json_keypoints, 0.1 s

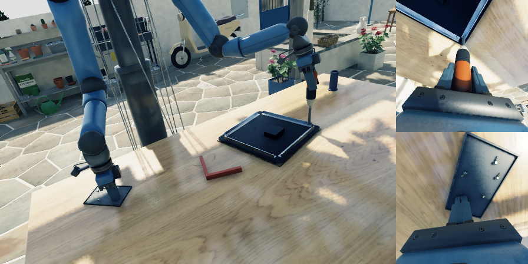R 438 -304 775, 0 0 -100, -98 21 0, 2. L 561 516 962, 25 17 -95, -53 85 1, 39. Base. Camera 1183 -272 1342, -80 35 -49, 47 87 -16
{"right": {"points": [438.0, -303.6, 895.0, 448.7, -306.4, 775.0, 427.1, -301.7, 775.0]}, "left": {"points": [530.5, 495.3, 1076.0, 545.5, 541.1, 962.2, 576.7, 491.3, 961.5]}, "base": [0.0, 0.0, 0.000]}

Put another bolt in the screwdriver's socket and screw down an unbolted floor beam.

{"right": {"points": [438.3, -303.5, 900.8, 450.3, -306.8, 780.8, 425.9, -301.3, 780.8]}, "left": {"points": [531.5, 494.2, 1077.4, 548.2, 535.7, 963.4, 574.4, 493.9, 962.7]}, "base": [0.0, 0.1, 0.000]}
